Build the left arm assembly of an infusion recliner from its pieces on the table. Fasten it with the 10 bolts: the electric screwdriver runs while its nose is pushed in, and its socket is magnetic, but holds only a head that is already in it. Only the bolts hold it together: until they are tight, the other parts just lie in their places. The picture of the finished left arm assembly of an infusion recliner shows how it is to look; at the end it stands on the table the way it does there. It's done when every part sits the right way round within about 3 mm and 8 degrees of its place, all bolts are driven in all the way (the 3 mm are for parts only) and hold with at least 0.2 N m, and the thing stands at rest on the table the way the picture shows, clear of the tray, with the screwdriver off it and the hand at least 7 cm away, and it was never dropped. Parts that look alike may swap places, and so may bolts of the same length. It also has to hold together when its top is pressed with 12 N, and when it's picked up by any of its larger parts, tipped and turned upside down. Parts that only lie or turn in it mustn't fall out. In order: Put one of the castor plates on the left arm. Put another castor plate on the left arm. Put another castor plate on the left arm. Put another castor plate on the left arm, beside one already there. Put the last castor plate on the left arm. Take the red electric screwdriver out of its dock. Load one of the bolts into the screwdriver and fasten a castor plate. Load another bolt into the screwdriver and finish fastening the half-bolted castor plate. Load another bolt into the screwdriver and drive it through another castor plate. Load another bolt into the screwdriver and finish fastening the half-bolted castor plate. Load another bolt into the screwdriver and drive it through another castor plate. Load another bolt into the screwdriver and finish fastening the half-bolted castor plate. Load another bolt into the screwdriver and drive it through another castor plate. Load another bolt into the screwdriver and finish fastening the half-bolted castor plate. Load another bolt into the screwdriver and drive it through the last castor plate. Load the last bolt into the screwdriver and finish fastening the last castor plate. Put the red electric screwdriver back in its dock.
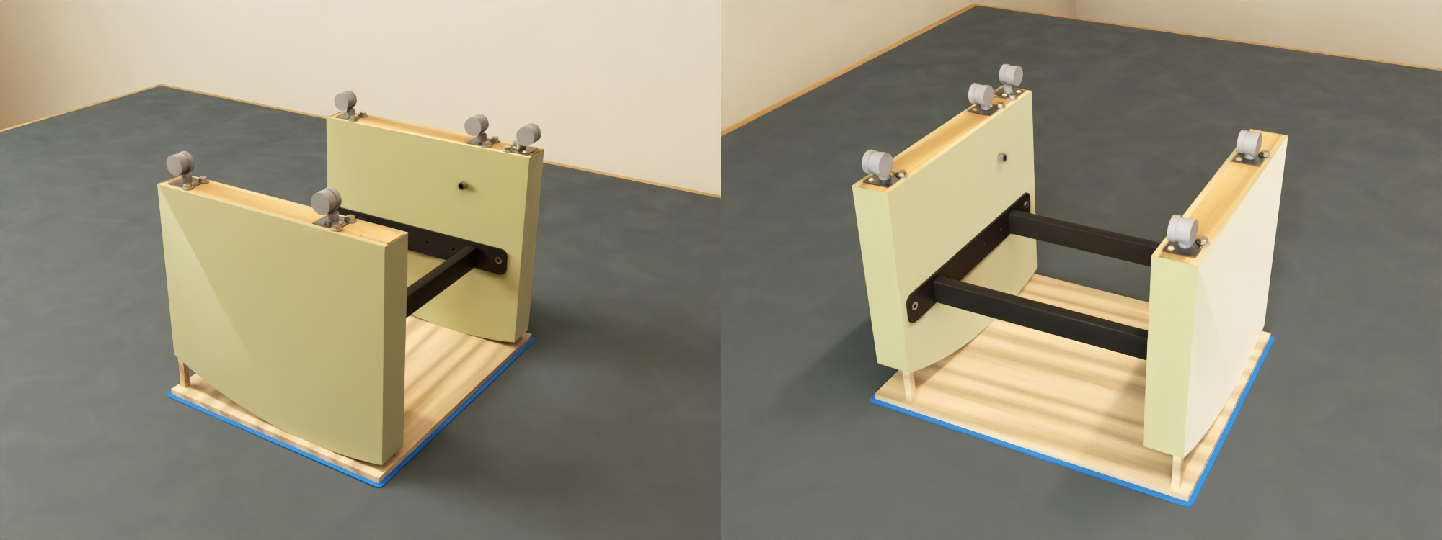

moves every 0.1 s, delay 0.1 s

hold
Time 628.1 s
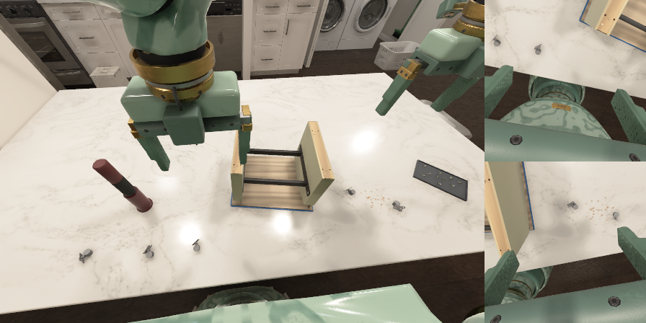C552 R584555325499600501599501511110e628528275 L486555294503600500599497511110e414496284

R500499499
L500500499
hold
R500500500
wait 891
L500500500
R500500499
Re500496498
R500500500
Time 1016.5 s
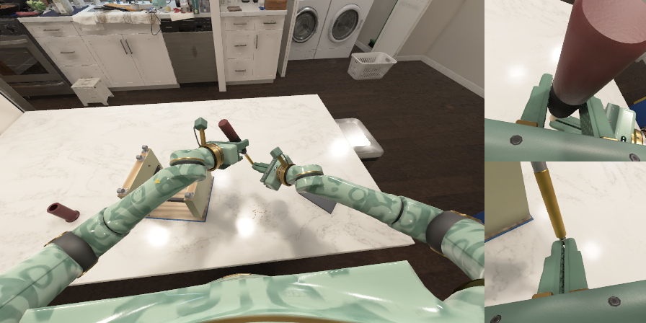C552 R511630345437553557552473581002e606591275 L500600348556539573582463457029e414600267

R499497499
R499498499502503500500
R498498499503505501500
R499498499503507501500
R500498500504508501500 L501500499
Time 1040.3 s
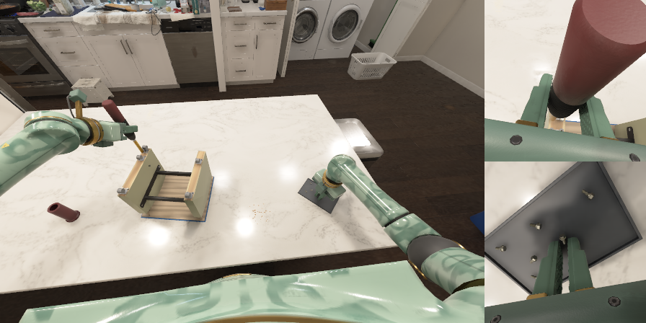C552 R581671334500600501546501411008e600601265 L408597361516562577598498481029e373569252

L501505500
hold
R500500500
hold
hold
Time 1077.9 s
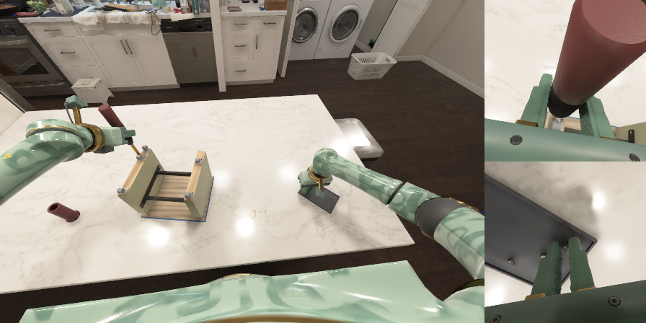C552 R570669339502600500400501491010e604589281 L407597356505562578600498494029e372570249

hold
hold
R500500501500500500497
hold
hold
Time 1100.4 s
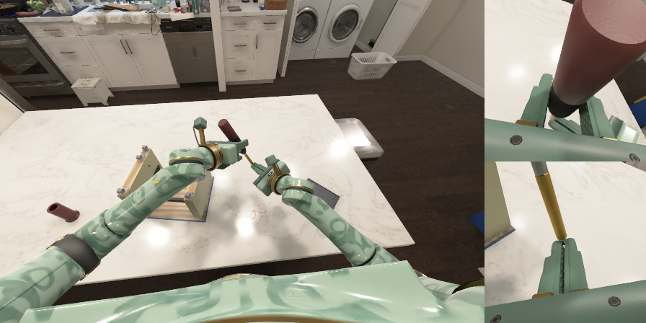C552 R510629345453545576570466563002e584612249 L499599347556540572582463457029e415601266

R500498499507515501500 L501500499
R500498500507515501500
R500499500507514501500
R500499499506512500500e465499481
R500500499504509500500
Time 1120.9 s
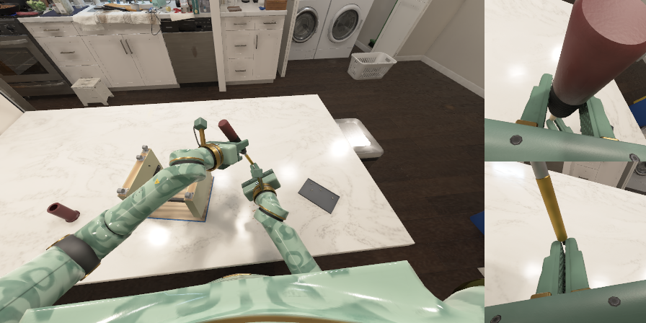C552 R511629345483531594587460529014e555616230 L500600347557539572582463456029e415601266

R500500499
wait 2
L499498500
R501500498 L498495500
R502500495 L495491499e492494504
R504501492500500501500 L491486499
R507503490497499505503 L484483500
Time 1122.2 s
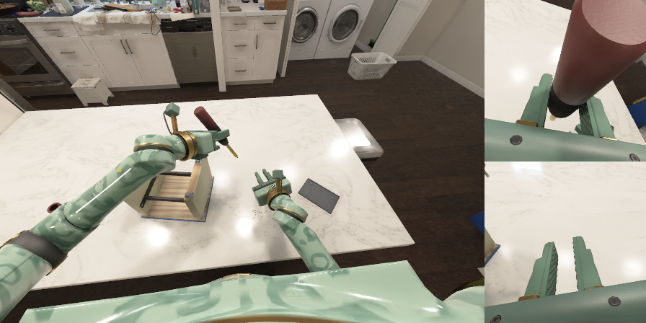C552 R517633340470541586592489537019e570615229 L483589348557540572582462456029e399592266

R521512501473501527500e545490526 L452488505499495505500
R523512500470504527500 L451489505498493507500
R524512500469507525500 L450492506498492509500
R525512500467511523500 L449495507498491510500
R526513501466515520500 L448498507497490510500
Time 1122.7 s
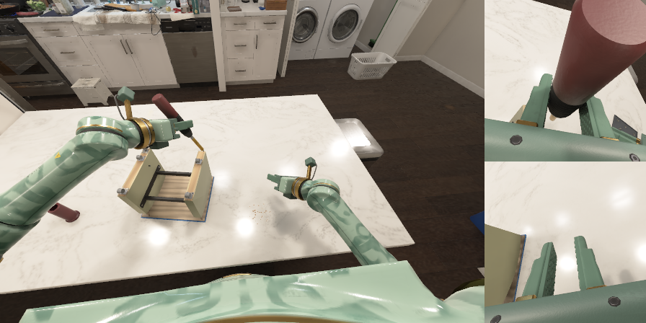C552 R529640340448559562583552520022e591610241 L456584351545547576589470466029e383579261

R527513502466518517500 L447500506497490510500
R527513502466521513500 L447501505497491510500
R528512501466524509500 L447501504497491511500
R529512501468527505500 L450503504497491510500
R529513502470529500500 L457505504497492508500
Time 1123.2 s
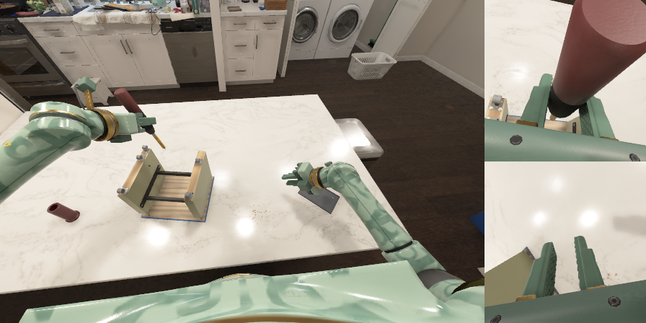C552 R544648341447575539558566451022e597606251 L427584355520558579598488484029e375570255

R529513502472530497500 L466508503498494507500
R530512501474531493500 L477510501499496505500
R529512501477531490500 L488510500499497502500
R528511501480530488500 L496507500
R527511501483529486500 L500504500
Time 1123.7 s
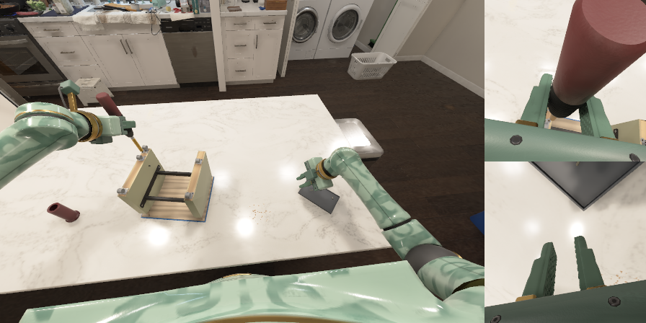C552 R561655342470594519516525404022e598603262 L411589356506562578600498494029e372567252

R525512501486527485500
R520513500489522487500
R514513499493515490500 L500499499
R509511500496509494500
R504509500499504497500
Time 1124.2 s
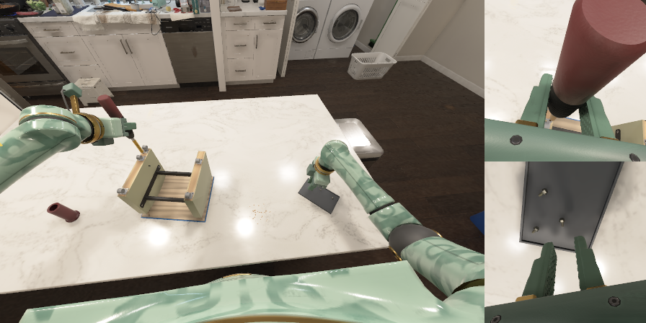C553 R573662342498600502475502403022e593602271 L411590356506562578600498495029e373568252

R500505499
R500502499
hold
hold
hold
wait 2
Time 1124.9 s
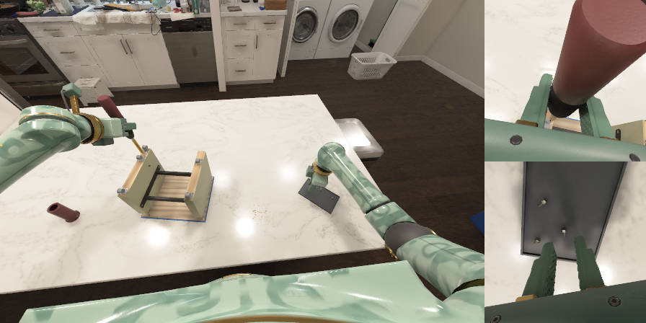C553 R574665342501600501471501404022e592602272 L411590356506562578600498495029e373568252

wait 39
R500500499500501500487
R499503499500503500500 L500500499
R499506500500505500500 L500502498
R500508500500506500500 L499505498
R500509500500505500500 L499506499
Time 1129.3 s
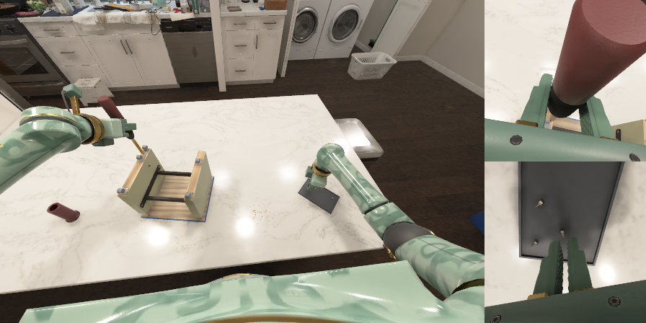C552 R573667342501600501467501406007e591602272 L411591356506562578600498495029e373568252

R499508500 L500505499
R500505500 L501504499
R500503500 L500503499
R500502499 L500501499
L500500499
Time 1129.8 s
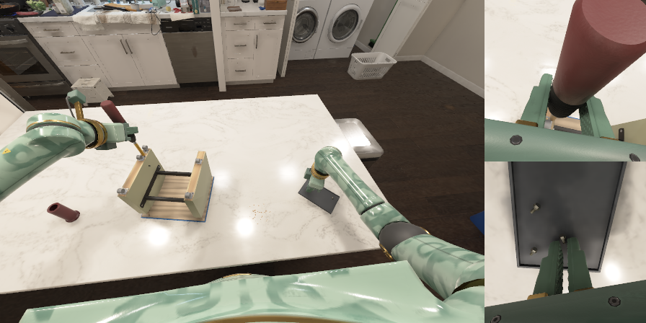C553 R573670342501600501463501407007e590603273 L411594356506562578600498495029e373569251

L500500499
L500501499
hold
L500500499
L500500499
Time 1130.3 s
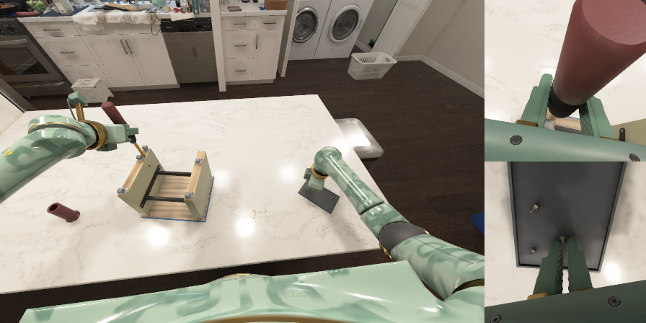C552 R573671342501600501463501407007e590603273 L411595356506562578600497495029e373570251

hold
hold
hold
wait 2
L501499499500500501500
hold
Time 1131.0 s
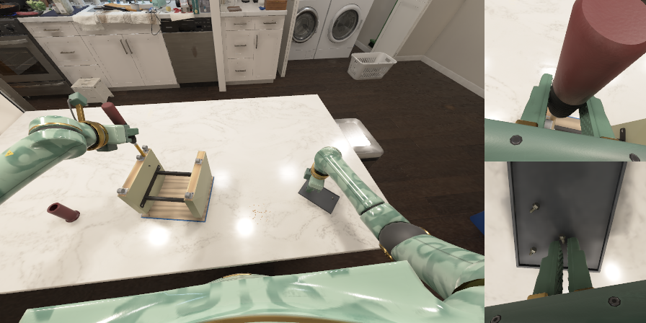C553 R573671342501600501463501407007e590603273 L411596356506562578600497495029e373570250

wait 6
L500501500
L500504500
L500505499
R500500500500501500500
L499504500
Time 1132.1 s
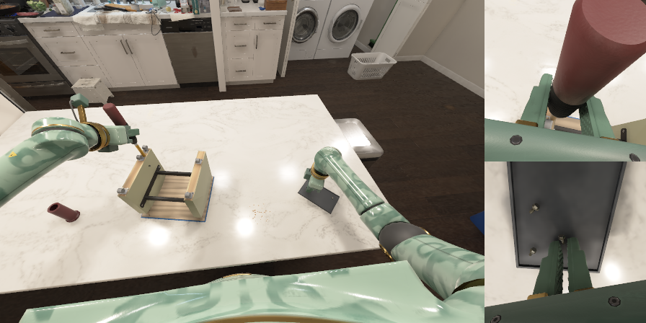C552 R573671342501600501463501407007e589603273 L411596356505562578600498495029e373570251

R500500500500500500500
hold
hold
L500504500
L500505500
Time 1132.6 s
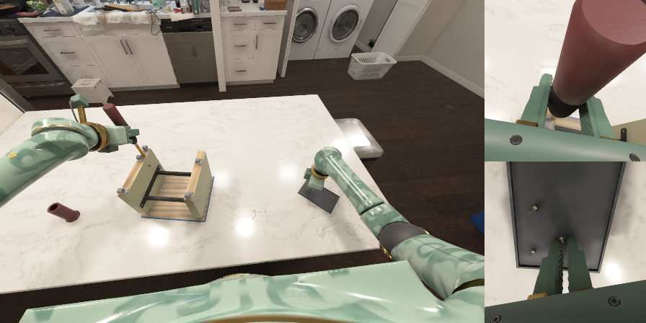C552 R573671342501600501463501407007e589603273 L411596356506562578600498495029e373570251

hold
hold
hold
L500505500
hold
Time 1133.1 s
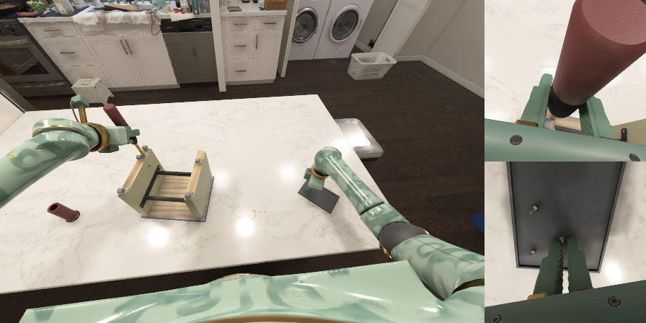C552 R573671342501600501463501407007e589603273 L411597356505562578600498495029e373571251

hold
hold
R500499500
L499505500
hold
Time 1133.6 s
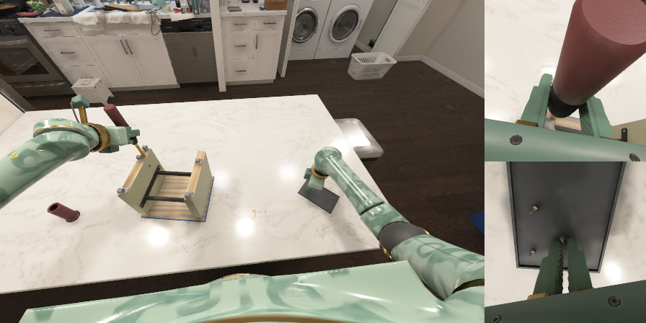C552 R573670342501600501463501407007e589603273 L411597356505562578600498495029e373571251

hold
hold
L500505500
hold
hold
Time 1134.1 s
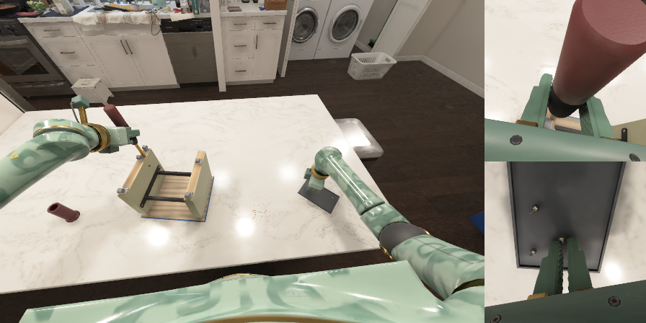C552 R573670342501600501463501407007e589603273 L411597356505562578600498495029e373571251

hold
L499505500
hold
hold
R500500500500500500493
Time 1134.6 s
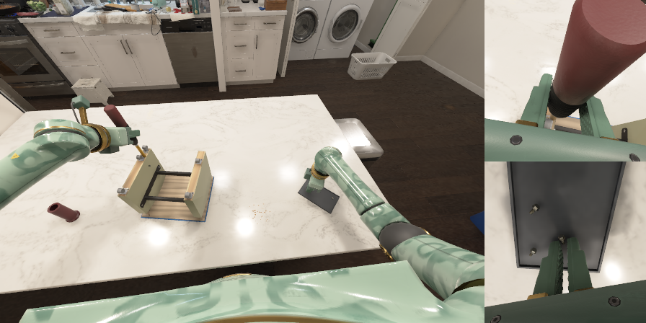C552 R573670342501600501463501407007e589603273 L410597356506562578600498495029e373571251

L500505499
hold
hold
hold
hold
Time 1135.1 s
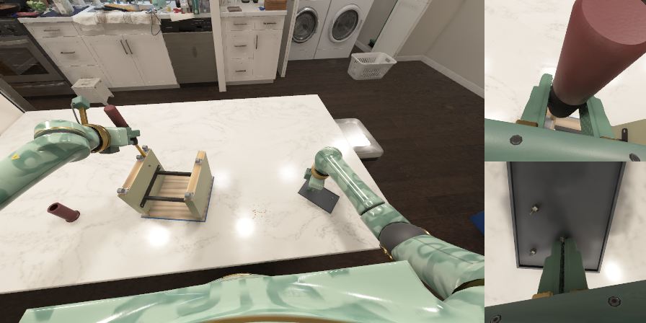C552 R573670342501600501463501407002e590603273 L411598356505562579600498495029e373571250

hold
hold
hold
hold
hold
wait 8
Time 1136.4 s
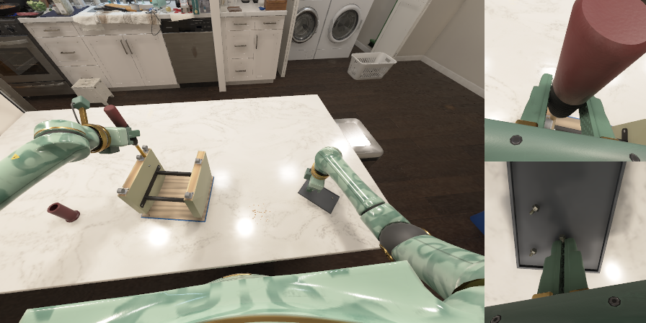C552 R573670342501600501463501407002e590603273 L411598356505562578600498495029e373571250

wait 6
R500497501
R500494501 L500502500
R498490500501497500500 L500497500
R495486500503493500500 L500490500
R490483501506485500500 L501482501
R484483501509475500500 L502473502
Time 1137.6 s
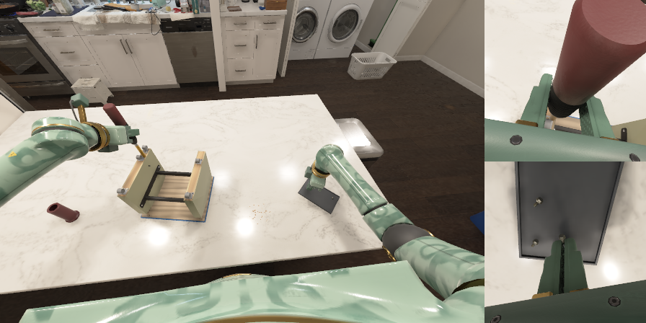C553 R572666342501600504468504405002e591603271 L411596356505563578600498495029e373570251

R479485502513468500500 L509474506501501499500
R475486503515463499500 L517478513501503497500
R473487503516460497500 L526484518501504496500
R472487502517459495500 L536490522502505495500
R472486502518460493500 L543494519503505494500
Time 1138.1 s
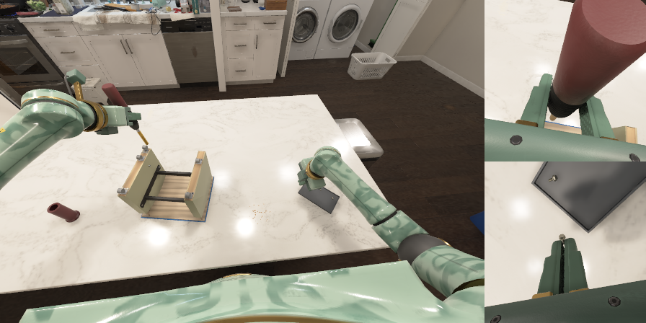C552 R560658344494596527529528408002e597602266 L418584362511562578599494491029e376569259

R471485502519460492500 L548496511503506494500
R470485502519460491500 L550497503503506494500
R468484501519459490500 L553497497502506493500
R469485501520460489500 L553498494502506493500
R469485501521461489500 L553499493502506493500
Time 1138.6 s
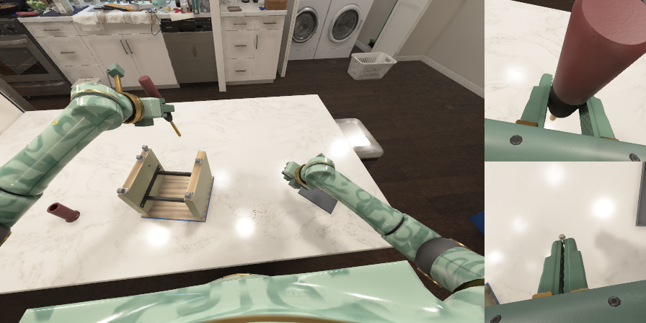C552 R543649345479584550586540469002e603599264 L444582367526556579597484480029e388576271

R470485501521462489500 L552499493502506494500
R470485501522463488500e508488513 L552499492502506494500
R471485501524464488500 L550502489502506493500
R471484500525465489500 L547506485502506493500
R472485499524468490500 L543511480502506494500
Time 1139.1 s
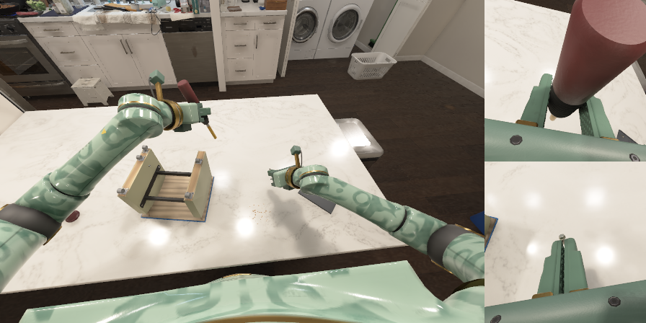C553 R526641346456568559586513549002e606594269 L473583363541549577591473468029e401584276

R475486499523472490500 L539517474502506494500
R480488500520478492500 L535521473502506494500
R487491500513486496500 L531522476502505495500e510518485
R492493500507492498500 L525522482501504496500
R496496500503497499500 L518518488
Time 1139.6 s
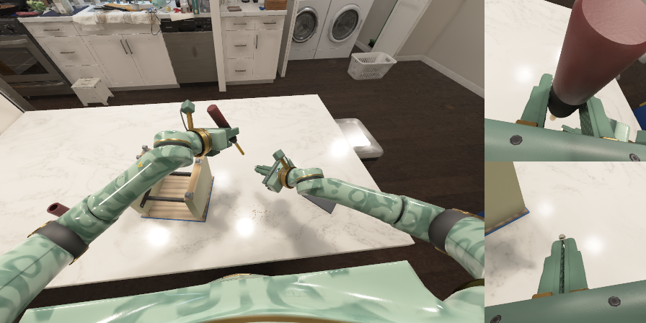C552 R513634345438554557554476581002e607590275 L494593351554541573584465458029e410595271

R498497500 L511514493500501499500
L505509497
L502504499
R500499500
L500500500
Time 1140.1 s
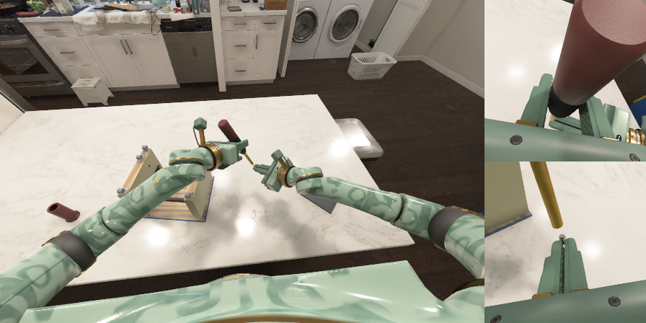C552 R512633345437553557552473581002e607589276 L500600348557539572582463456029e413599267

hold
hold
hold
R500500499
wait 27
R499498499
R498497499
R498496500
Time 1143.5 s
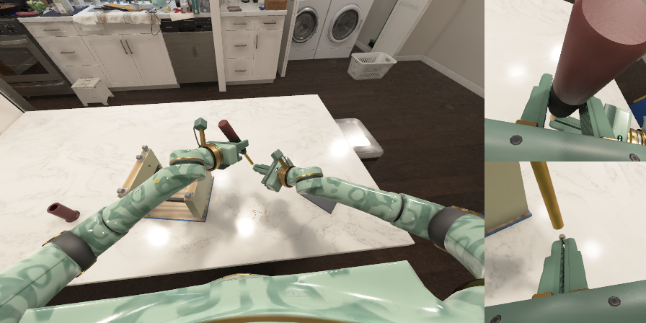C553 R512633345437553557552473581002e607589276 L500600348557540572582463456029e413599267

R498494500
R499494500
R499496500
R498497499
R498497499
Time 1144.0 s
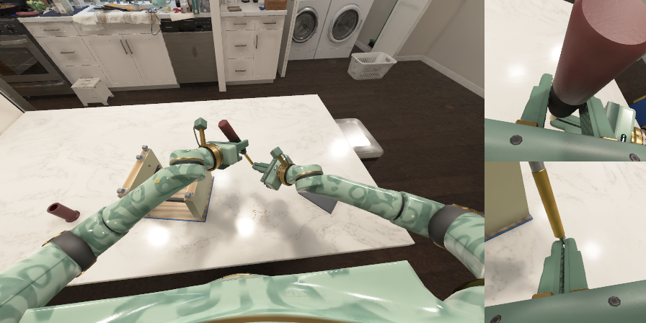C552 R511630346437553557552473581002e607589277 L500600348557540572582463456029e413599267

R499497499501501500500
R499498499502504500500
R499498499503506501500 L500500499
R500497500504507501500
R500497500505509501500
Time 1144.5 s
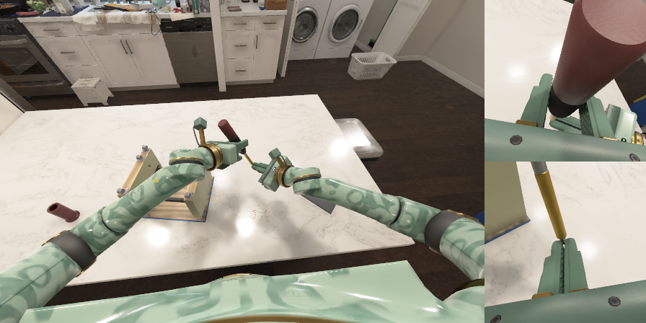C553 R511630345441552562556472578002e605592274 L499600348557540572582463456029e413599268

R499497501506510501500
R499498501506512501500
R499498500507513501500
R499498499507515501500e474522475
R500498499507515501500
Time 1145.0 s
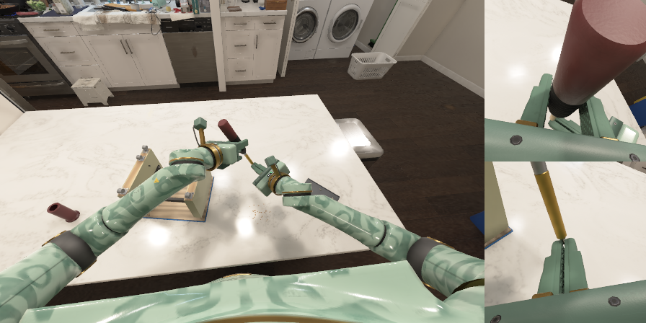C553 R511630345455544577571465562002e596604263 L499600348557540572582463456029e413599267

R500498500508515501500
R500499500507514501500
R500499500506513501500
R500498500506511500500
R500499499503507500500
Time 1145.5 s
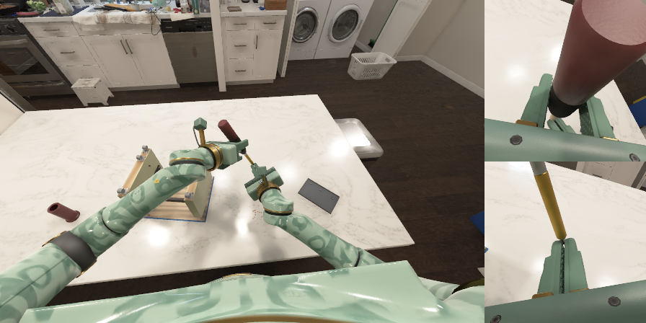C552 R511629346477533592585461535002e580613250 L500600348557539572582462456029e413599267

hold
hold
R500499500501500500500
hold
hold
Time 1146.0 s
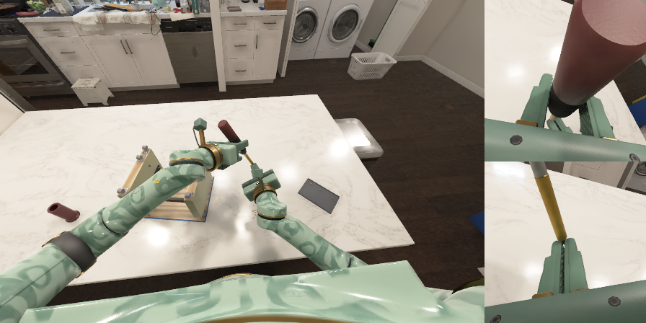C552 R511629346483530594587460529002e576614248 L499600348557539572582462456029e413599267

hold
hold
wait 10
Re503500503
Re509497512
Re514494520
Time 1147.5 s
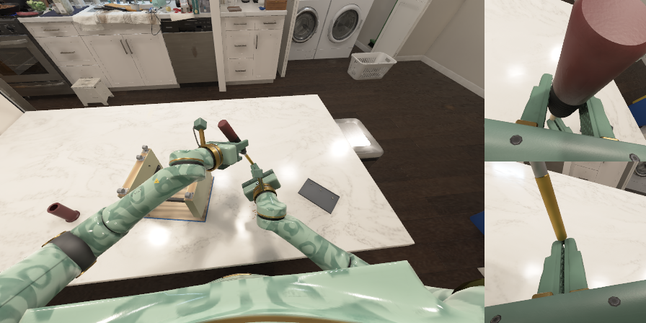C552 R511629346483530594587460529002e577614249 L500600348557539572582462456029e413599267

Re515492523
R500500500501502500500e508494517
R500499500503506500500
R500498500505509501500
R499499499505511501500
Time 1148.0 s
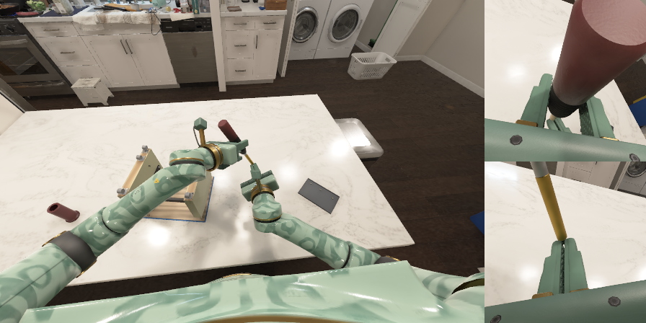C553 R511629346489527596589459522002e580612256 L499600348557539572582463456029e413599267

R500499500505512500500
R500499500506513500500
R500499500507513501500
R500499500506513501500
R500499499506513501500
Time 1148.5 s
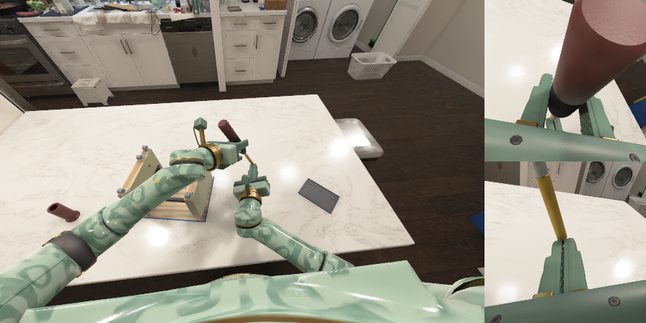C552 R511629346512516598591459495001e565615252 L499600348557539572582463456029e413599267

R501499499506514501500
R500499500506513501500
R500500500506512500500e476497507
R500499500504509500500
R500499500
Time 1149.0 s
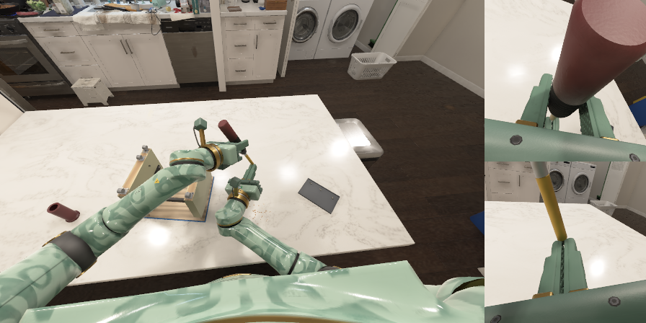C552 R511629346536506593587462469001e550615252 L500600348557539572582463456029e413599267

hold
hold
hold
hold
hold
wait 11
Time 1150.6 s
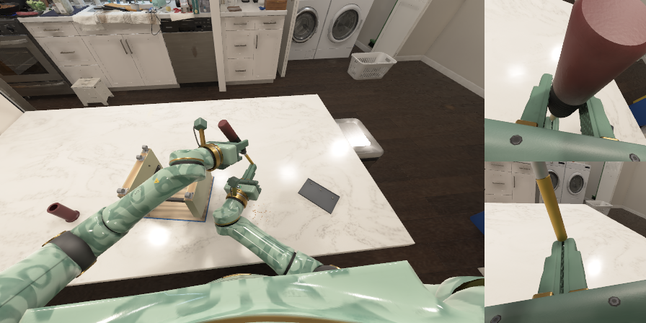C552 R511629346537506593587462467001e548614252 L500600348557539572582463456029e413599267

hold
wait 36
R500500500500501500514
R500500500500501500511
hold
hold
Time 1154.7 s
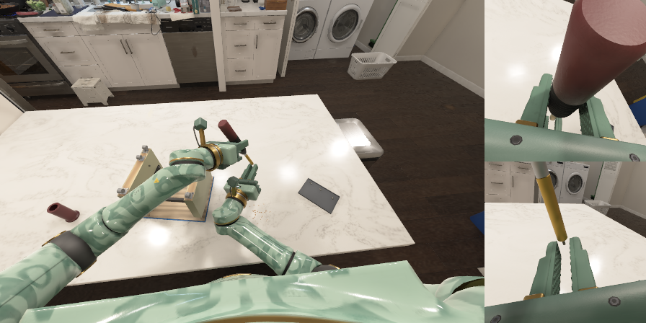C552 R511629346538506592586462467012e547614253 L499600348557540572582463456029e413599267

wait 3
R500500499 L499497499
R500500497 L498494499
R500502494e504500500 L494489498500501501500
R501504491498499498503 L490486495500503502500
R506507489493499494500 L485485489501506504500
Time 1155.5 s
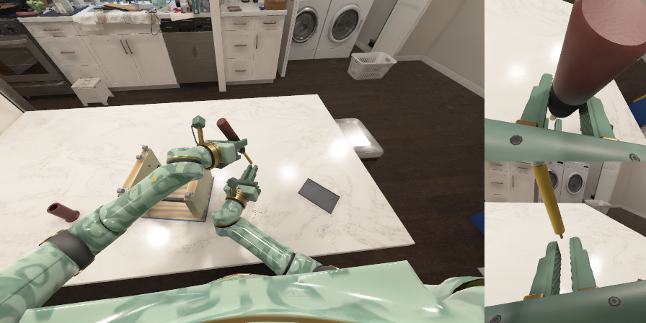C552 R511630344538506592587463467012e548614252 L498598347557540572582463456029e412598268

R513509488488498490507 L479485484501510507500
R523511492481496484500e527504493 L472486478501515510500
R530513496475495480504 L468489473502519512500
R535513498472492478500 L465491471503521513500
R537512498471490477500e538498501 L464491470503522513500
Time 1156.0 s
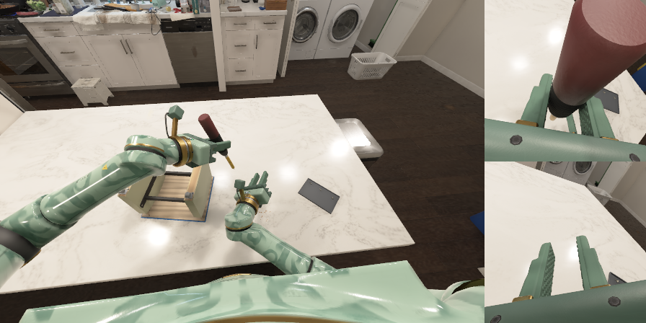C553 R520636340536524590576436487026e559616248 L485591337565548559574476437029e391583268

R538512498471487477500 L464491469503524512500
R538513498471485478500 L464492470503524511500
R538513498471483479500 L468495474503521508500
R537512497472481480500e540487512 L474498479503517506500
R537512497473478482500 L482503485502512504500
